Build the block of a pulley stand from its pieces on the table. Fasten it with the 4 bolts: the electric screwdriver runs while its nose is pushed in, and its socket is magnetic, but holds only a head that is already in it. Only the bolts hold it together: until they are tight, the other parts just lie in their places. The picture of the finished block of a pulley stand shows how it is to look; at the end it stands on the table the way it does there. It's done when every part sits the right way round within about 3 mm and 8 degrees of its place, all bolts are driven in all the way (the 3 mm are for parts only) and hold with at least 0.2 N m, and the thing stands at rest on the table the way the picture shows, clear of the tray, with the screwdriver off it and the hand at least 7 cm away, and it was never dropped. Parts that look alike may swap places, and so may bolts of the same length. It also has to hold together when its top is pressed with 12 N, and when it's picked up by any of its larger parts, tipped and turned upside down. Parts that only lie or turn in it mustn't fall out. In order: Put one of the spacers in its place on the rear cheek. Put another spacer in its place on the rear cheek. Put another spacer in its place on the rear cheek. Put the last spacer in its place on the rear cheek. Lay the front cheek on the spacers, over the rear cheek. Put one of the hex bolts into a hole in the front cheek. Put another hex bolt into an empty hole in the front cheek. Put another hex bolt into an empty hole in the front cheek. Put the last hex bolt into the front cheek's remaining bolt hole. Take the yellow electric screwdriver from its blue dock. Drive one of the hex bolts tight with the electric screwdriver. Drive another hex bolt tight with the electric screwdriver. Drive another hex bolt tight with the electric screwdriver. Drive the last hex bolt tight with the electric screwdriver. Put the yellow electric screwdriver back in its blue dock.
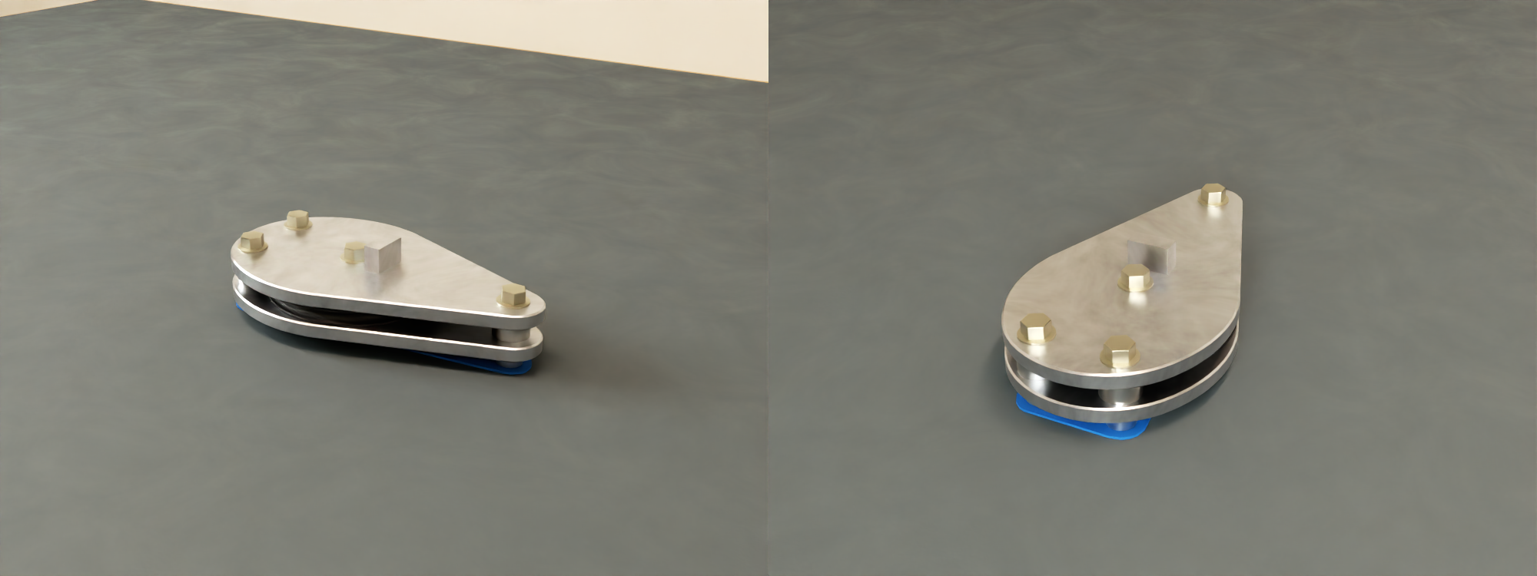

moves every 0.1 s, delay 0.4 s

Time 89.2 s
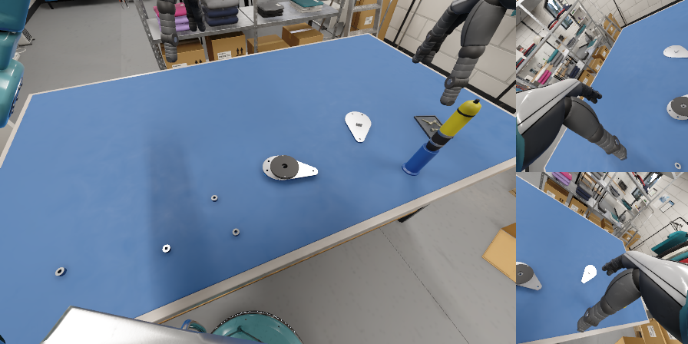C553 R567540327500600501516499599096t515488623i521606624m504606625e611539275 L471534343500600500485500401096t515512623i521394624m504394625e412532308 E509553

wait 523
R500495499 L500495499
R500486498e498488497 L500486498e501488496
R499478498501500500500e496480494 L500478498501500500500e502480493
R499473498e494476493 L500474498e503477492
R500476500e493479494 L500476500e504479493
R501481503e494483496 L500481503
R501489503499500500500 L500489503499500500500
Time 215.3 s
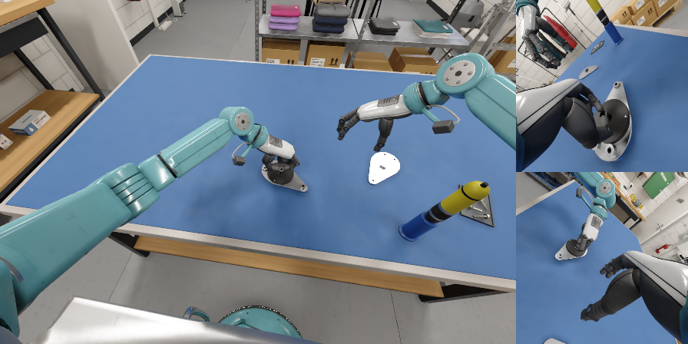C553 R567597350500600501413500549080t516501626i521595626m504597625e610555273 L517627348511599500401511497004t518466606i518440607m507455563e437583301 E509553

L500502500
L500502500
L500502500
L500502500
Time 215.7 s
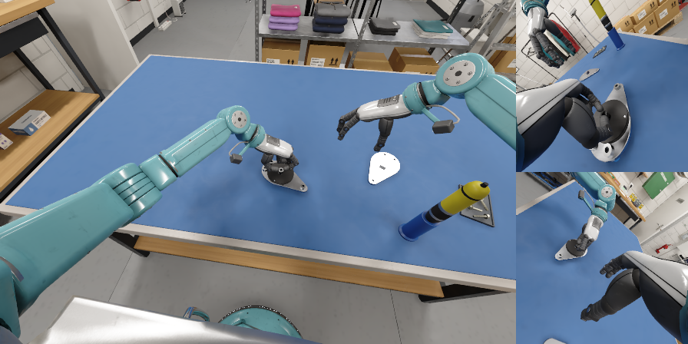C553 R567597350500600501413500549080t516501626i521595626m504597625e610555273 L517627347517598492401517497004t518466606i518440607m507455563e439583301 E509553

L499501500
hold
L498502500
L498501500500500501500
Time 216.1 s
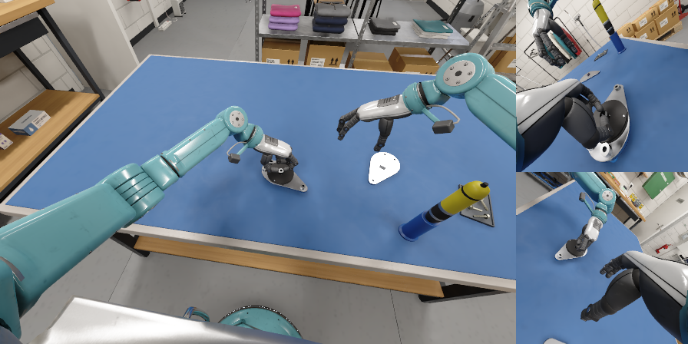C553 R567597350500600501413500549080t516501626i521595626m504597625e610555273 L517628347520597489402520497004t518466606i518440607m507455563e440583300 E509553

L499501500500500504500
L501500500499500507500t500495498
L501500500499500508500
L501500501500500508500
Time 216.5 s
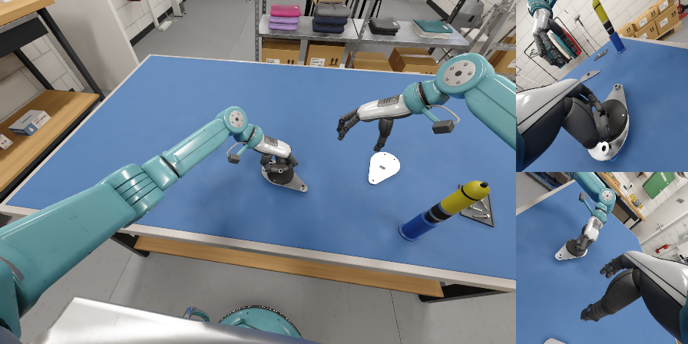C553 R567597350500600501413500549080t516501626i521595626m504597625e610555274 L517628347520597489402520497004t518466606i518440607m507455563e440583300 E509553

L501501501500500508500
L501500500500500507500
L501500500
hold
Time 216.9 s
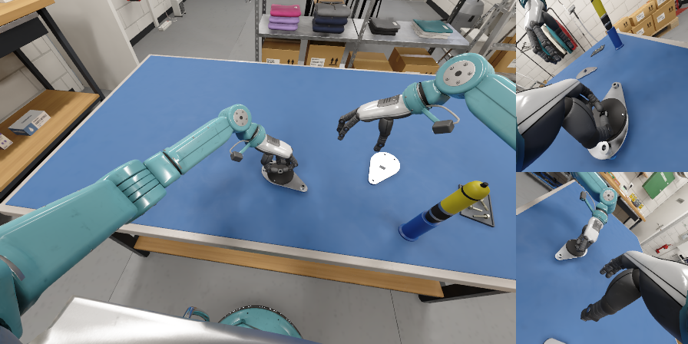C553 R567597350500600501413500549080t516501626i521595626m504597625e610555273 L517629347513598488401513497004t518466606i518440607m507455563e441581302 E509553

hold
hold
hold
hold
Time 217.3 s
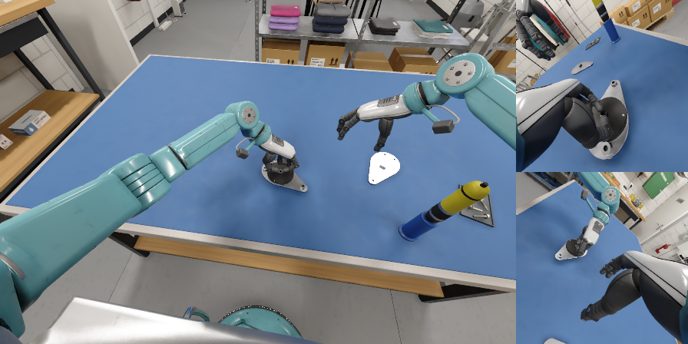C553 R567597350500600501413500549080t516501626i521595626m504597625e610555274 L517629347503599488400502497004t518466606i518440607m507455563e444579303 E509553

hold
hold
hold
hold
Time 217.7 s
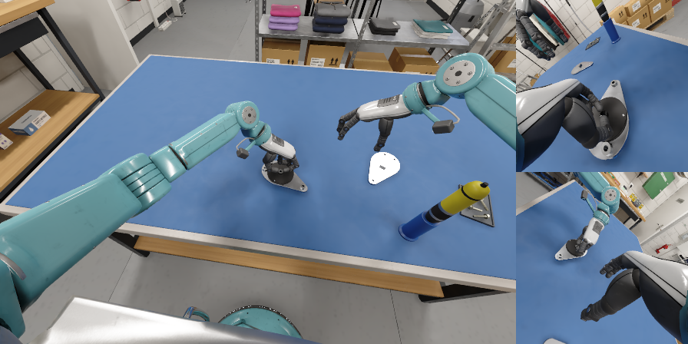C553 R567597350500600501413500549080t516501626i521595626m504597625e610555273 L517629347503599488400503497004t518466606i518440607m507455563e444579303 E509553

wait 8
Li500504499
Lt500498499i500502499
Lt500501500i500499500
hold
Lt500503501i500498500
Lt500504501i500496500m500501504
Lt500504500m500501506
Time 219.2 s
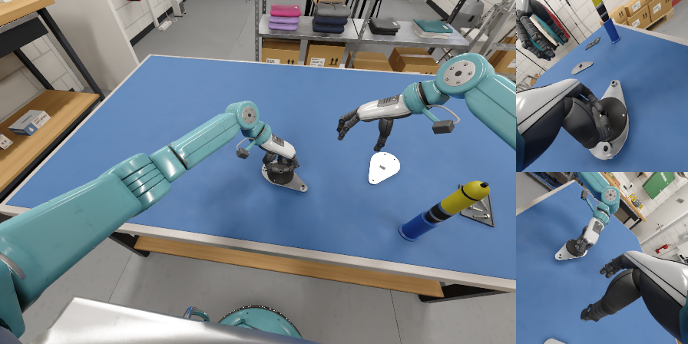C553 R567597350500600501413500549080t516501626i521595626m504597625e610555273 L517629347503599488400503497004t518466606i518440608m507455563e444579303 E509553

Lm500500506
Lm500500506
L500497500m499500505
L500494500
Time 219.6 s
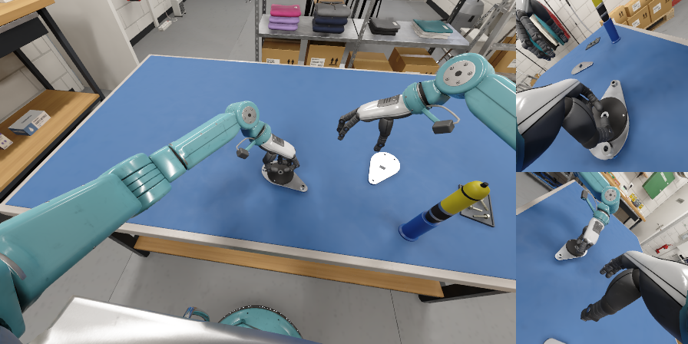C553 R567597350500600501413500549080t516501626i521595626m504597625e610555273 L517629347503599488400503497007t518469607i518437608m507456564e444579303 E509553

L500490500m500500502
L500487500
L500490500
hold
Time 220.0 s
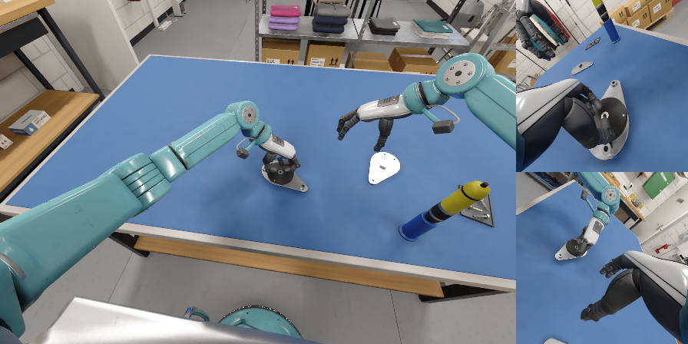C553 R567597350500600501413500549080t516501626i521595626m504597625e610555273 L517629347503599488400503497010t518471606i518435608m507456571e444579303 E509553

hold
hold
L500500500
hold
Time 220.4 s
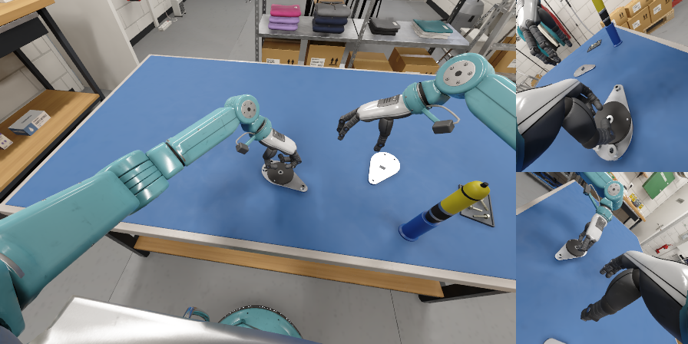C553 R567597350500600501413500549080t516501626i521595626m504597625e610555273 L517624347503599488400503497011t518471606i518435608m506456574e443578304 E509553

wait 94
B500498500
B502491500
B506479500
B509466500
B511455500
L501500500 B513447499
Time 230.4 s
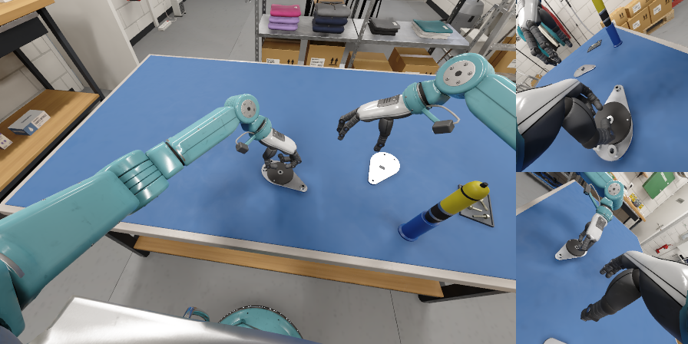C553 R567597350500600501413500549080t516501626i521595626m504597625e610555273 L517624347503599488400503497011t518471606i518435608m506456574e443578304 E509553

B515442499
B515440500
B515441500
B514445500
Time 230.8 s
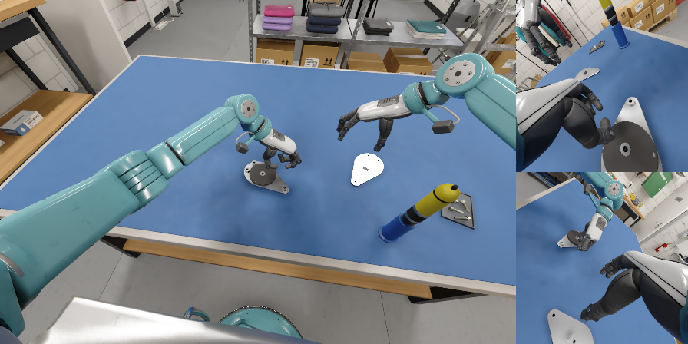C553 R573599350500600501412500548080t516501626i521595626m504597625e613557273 L523626347503599488400503496011t518471606i518435608m506456574e446579303 E509553

B512450500
B510459500
B508469500
B505481500
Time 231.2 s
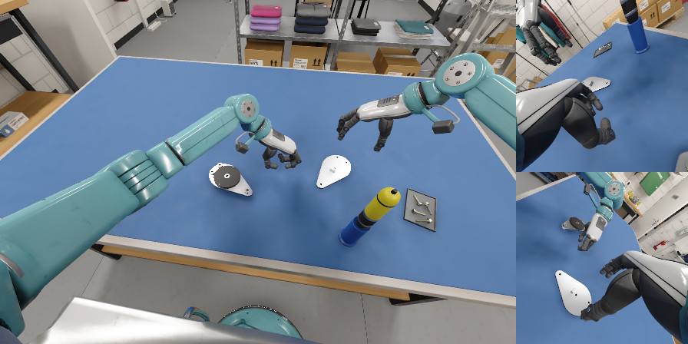C553 R569598349500600501413499549080t516501626i521595626m504597625e608556271 L519625346503599488400502498011t518471606i518435608m506456574e441579303 E509553

hold
hold
hold
hold
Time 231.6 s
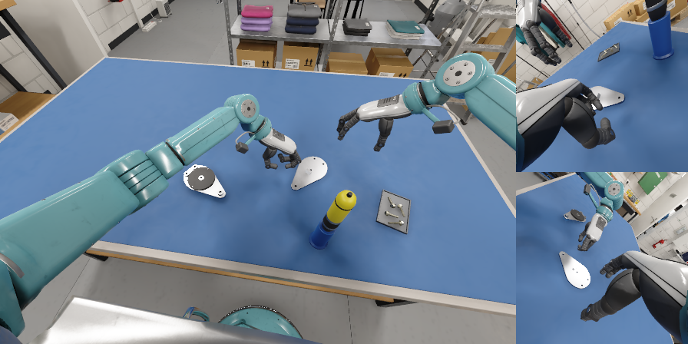C553 R568597349500600501413499549080t516501626i521595626m504597625e609555272 L518624346503599488400502497011t518471606i518435608m506456574e442577303 E509553

hold
hold
hold
hold
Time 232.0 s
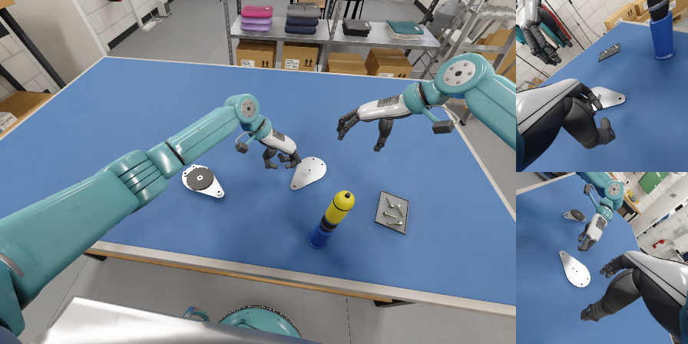C553 R568597349500600501413500549080t516501626i521595626m504597625e610555272 L517624346503599488400503497011t518471606i518435608m506456574e443577303 E509553

hold
hold
hold
hold
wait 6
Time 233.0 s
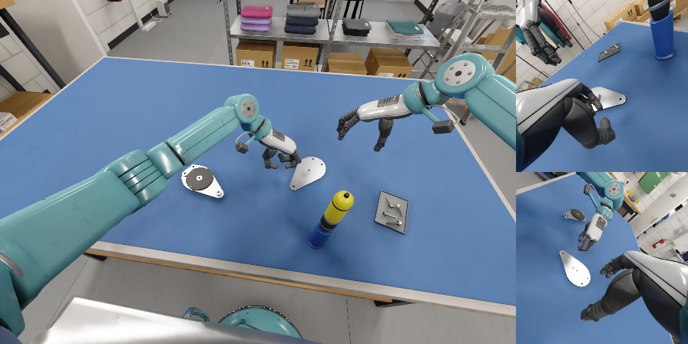C553 R567597349500600501413500549080t516501626i521595626m504597625e610555272 L517624346503599488400503497011t518471606i518435608m506456574e443577303 E509553

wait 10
L500497500
L500492500
L502488500501497500500
L505486500501493500500
L511489501502487499500
L517496502504481499500
L521502501504477499500
L521504500505475498500
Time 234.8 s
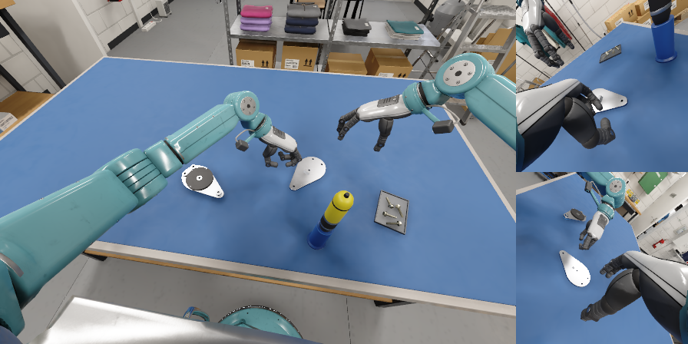C553 R567597349500600501413500549080t516501626i521595626m504597625e610555272 L518621346503599489400503496011t518471606i518435608m506456574e442577303 E509553

L521504500505475498500
L522503501505475498500
L521503501505476499500
L519503501505479499500
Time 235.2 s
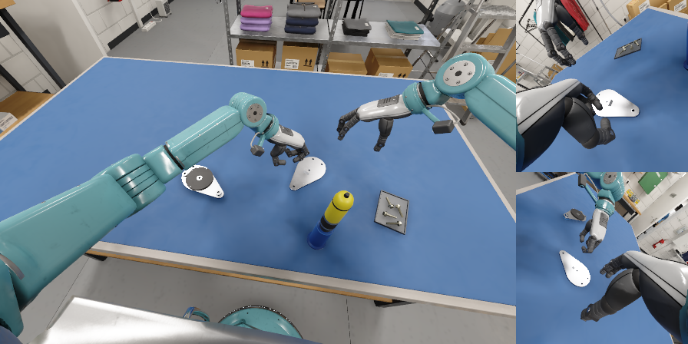C553 R567597349500600501413500549080t516501626i521595626m504597625e610555272 L524619347506600494404504472011t518471606i518435608m506456574e442579302 E509553

L515502501504483499500
L510502501502488499500
L505501500501493499500
L502500500
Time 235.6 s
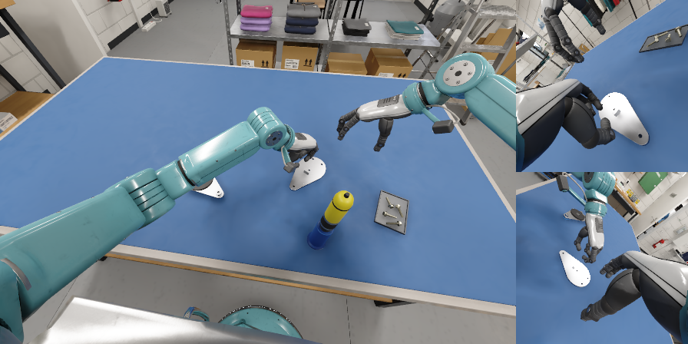C553 R568597349500600501413500549080t516501626i521595626m504597625e610555272 L533620347509600503420509440011t518471606i518435608m506456574e447584298 E509553

L501500500
hold
hold
hold
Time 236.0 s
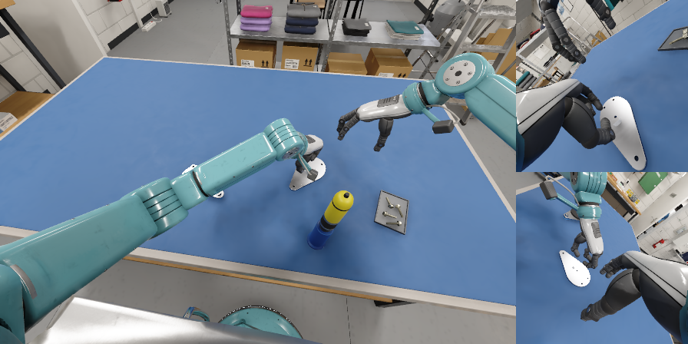C553 R567597349500600501413500549080t516501626i521595626m504597625e610555272 L537621348509599508433512427011t518471606i518435608m506456574e452587295 E509553

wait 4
L500505500
L500511500500500501500
L500518500
L501521500
L500520501
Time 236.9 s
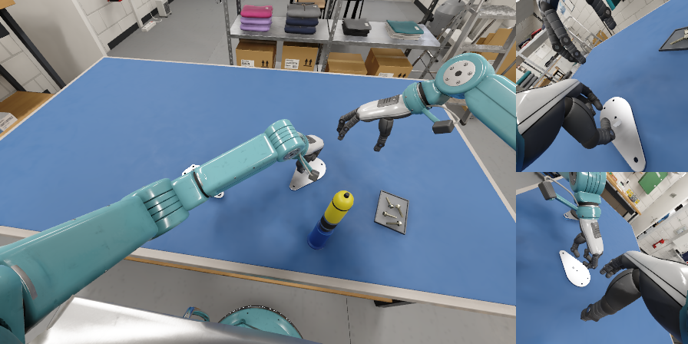C553 R567597349500600501413500549080t516501626i521595626m504597625e610555272 L538621348509599509433513427011t518471606i518435608m506456574e452587294 E509553

L500515501
L500511501
L501509500
L501506500
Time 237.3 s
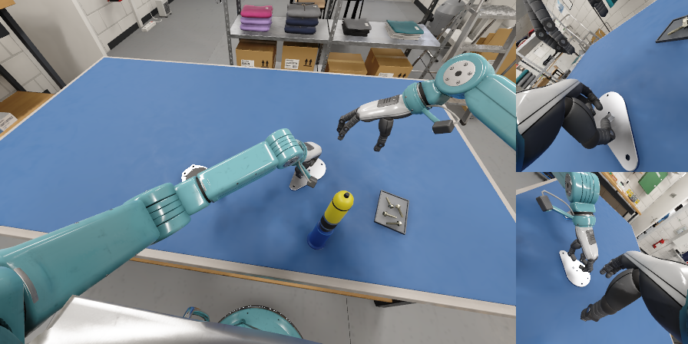C553 R567597349500600501413500549080t516501626i521595626m504597625e610555272 L538628348508599508433512427011t518471606i518435608m506456574e453588293 E509553

hold
Lt500500501
Lt500497501i500504500
L500502500t500496501i500505500
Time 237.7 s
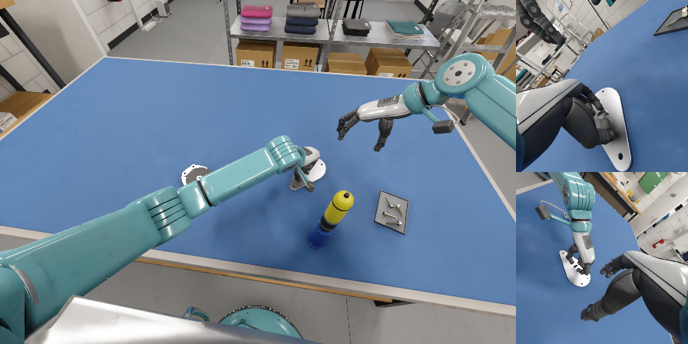C553 R567597349500600501413500549080t516501626i521595626m504597625e610555272 L538633348508599509433512427010t517471606i518435608m506456574e454589292 E509553

Li500505500
Lt500497500
hold
Lt500498500
Lt500501500i500502499
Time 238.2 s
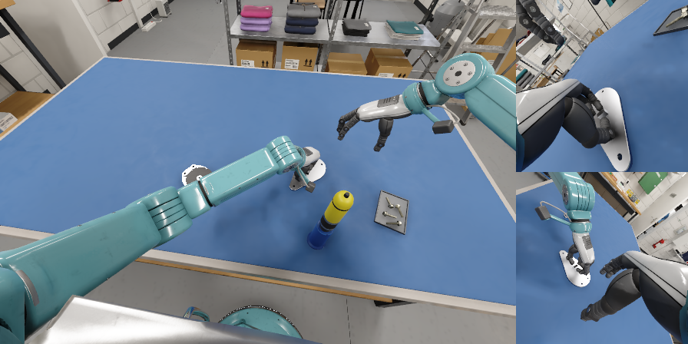C553 R567597349500600501413500549080t516501626i521595626m504597625e610555272 L538633348508599509433512427008t517470606i518437608m506456574e454589292 E509553

Lt501499499i501505498m500500498
Lt501498499i501506498m500500497
Lt501495498i501507497m500500497
Lm500500497
Lt500495498i501507497m500500497
Lm500500497
Lt500494498m500500497
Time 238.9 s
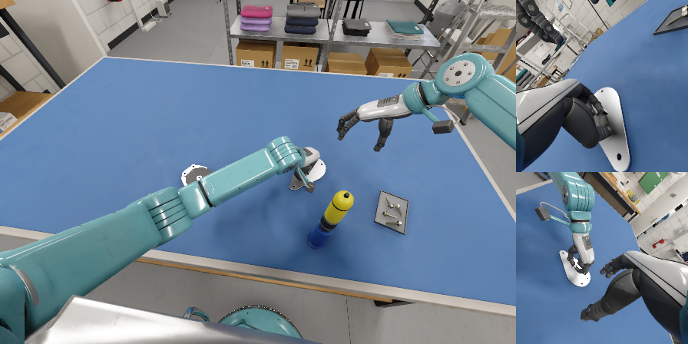C553 R567597349500600501413500549080t516501626i521595626m504597625e610555272 L538633348508599509433512427000t518464604i519443607m507456572e454589292 E509553

Lt501494498m500500497
Lm500500497
Lm500500497
Lm500499498
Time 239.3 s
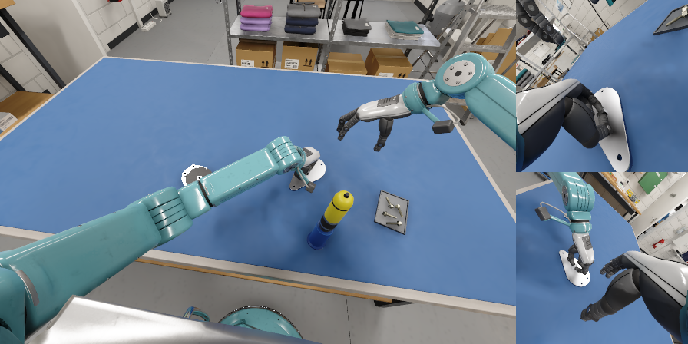C553 R567597349500600501413500549080t516501626i521595626m504597625e610555272 L538633348508599509433512427000t518463605i519444607m507456568e454589292 E509553

Lm500499498
hold
hold
hold
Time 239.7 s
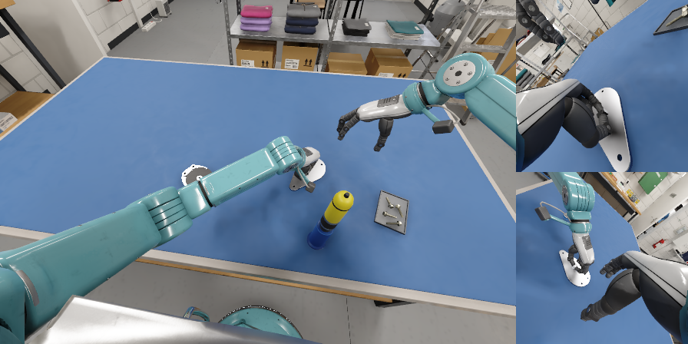C553 R567597349500600501413500549080t516501626i521595626m504597625e610555272 L538633348508599509433512427000t518463605i519444607m507456564e454589292 E509553

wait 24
L500499500
L500496500
L500491500
L500486501t501493497i502508496
L500480501
L499477501
L495476500501499500500
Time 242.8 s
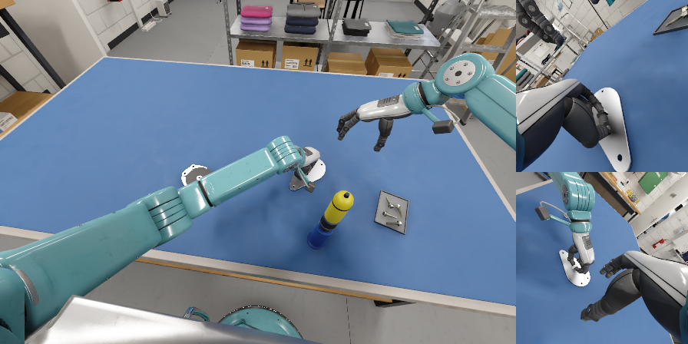C553 R567597349500600501413500549080t516501626i521595626m504597625e610555272 L538633348508599508433511427000t518463605i519444608m507455563e454589292 E509553

L490479499500497500500
L484485498500491500500t501492496i500508495e489502501
L479491497500486500500
L474496496500482500500
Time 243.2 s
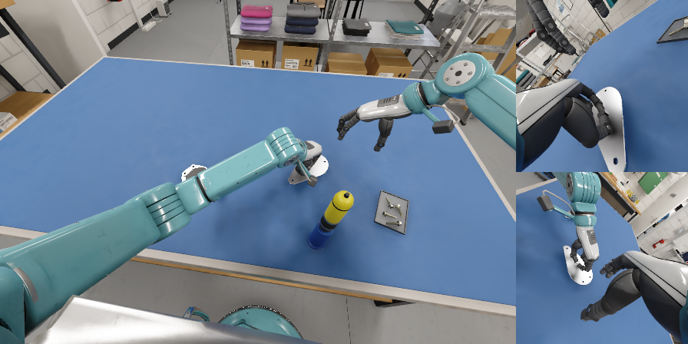C553 R567597349500600501413500549080t516501626i521595626m504597625e610555272 L538627348508599508433512427000t518463606i520445608m507455562e453588293 E509553

L470498495500481500500
L468500495500481500500
L467500495500481500500
L467499495500480501500
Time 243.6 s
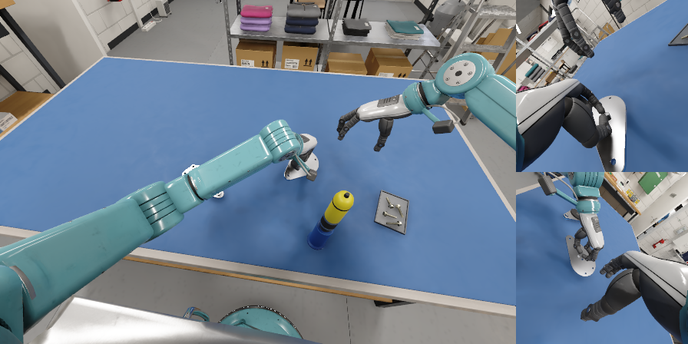C553 R567597349500600501413500549080t516501626i521595626m504597625e610555272 L532619348507599510442512420000t518463606i518445609m507455562e449589293 E509553

L467499495500480501500
L467499495500480501500e490506492
L467500496500480501500
L467500495500481500500
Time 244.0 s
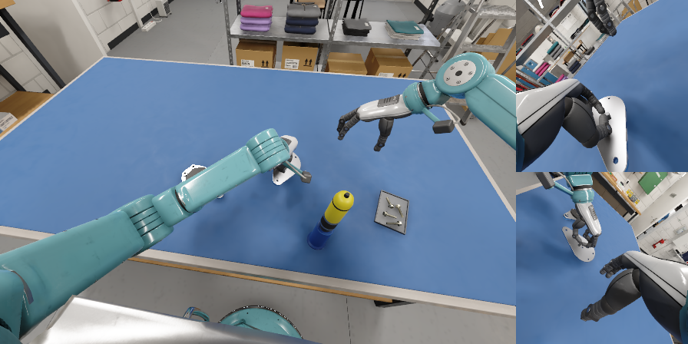C553 R567597349500600501413499549080t516501626i521595626m504597625e610555272 L519619346505599511466512407000t518463606i518445609m507455562e443594289 E509553

L466500495499481500500
L467500496499480501500i502509494
L468500497500480501500
L468500496500480501500e493503495
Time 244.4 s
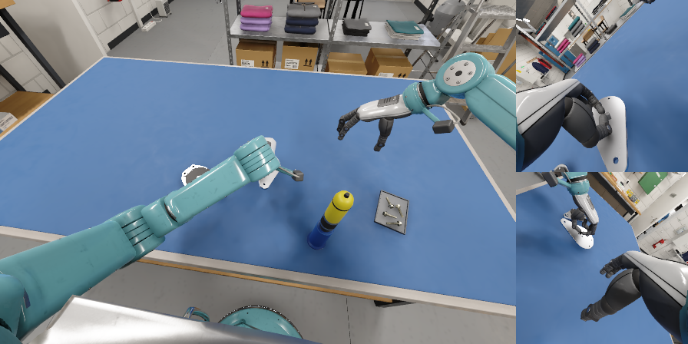C553 R567597349500600501413499549080t516501626i521595626m504597625e610555272 L505618344501599512493512401000t518463606i518445609m507455562e439597285 E509553

L468499495500481501500
L468499495500481500500
L468499495500480500500
L467499495500480501500
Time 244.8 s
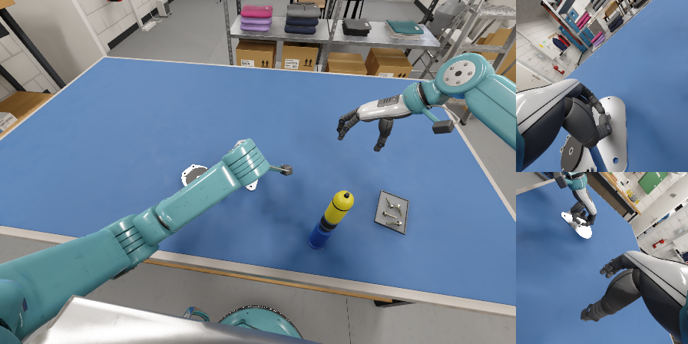C553 R568597349500600501413500549080t516501626i521595626m504597625e610555272 L491618343498599512521512403000t518463606i519445609m507455562e436599281 E509553

L467499495500481501500e505508486
L467498496500481500500e517514476
L468499495499481500500e523514475
L473501496499484501500e519509482
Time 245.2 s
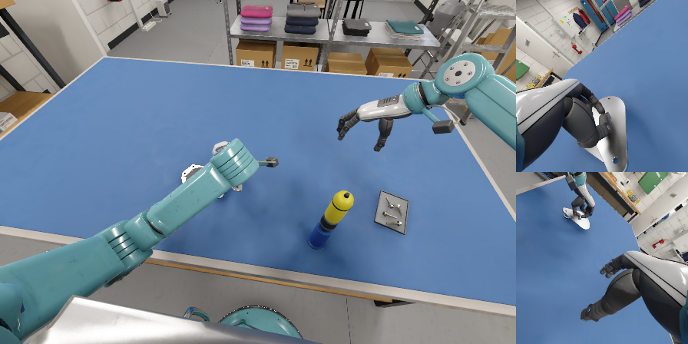C553 R567597349500600501413500549080t516501626i521595626m504597625e610555272 L477618341495599511548512413000t518463606i519445609m507455562e433601278 E509553

L480504498500488501500
L490507499500493501500t501493497e505503492
L497510499
hold
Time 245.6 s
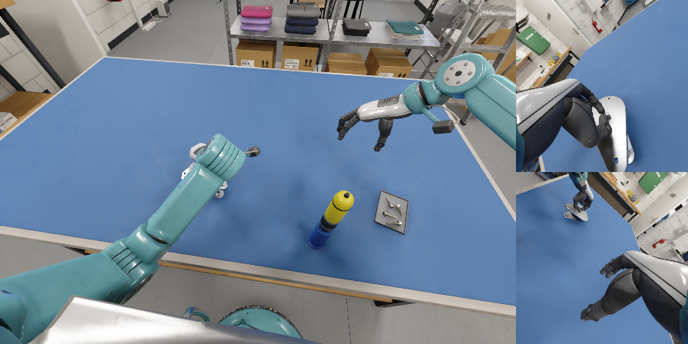C553 R567597349500600501413500549080t516501626i521595626m504597625e610555272 L463618339493599508570511429000t518463606i519445609m507455562e438605271 E509553

hold
Lt501492496
hold
hold
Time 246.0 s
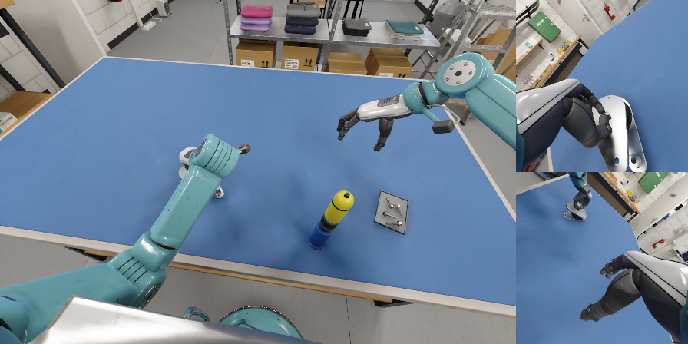C553 R568597349500600501413500549080t516501626i521595626m504597625e610555272 L458621338491599507577511438000t518463606i519445609m507455562e441607267 E509553

hold
L500500500
hold
hold
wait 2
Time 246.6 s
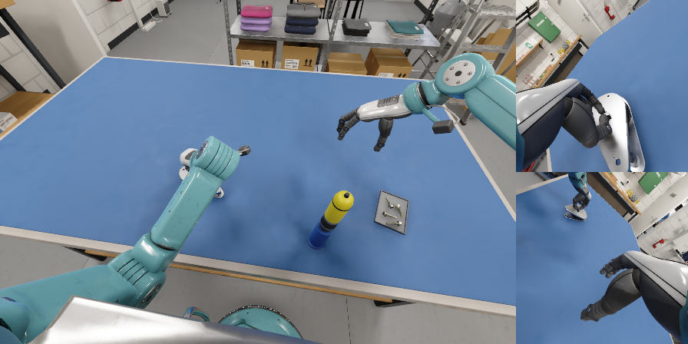C553 R567597349500600501413500549080t516501626i521595626m504597625e610555272 L458621338491599507577511438000t518464606i519445608m507455562e441607266 E509553

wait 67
R499500500 L500499500
R493500499 L500495500
R485501498 L500490500
R471503497 L497488500
R458504496 L492489500e501500500
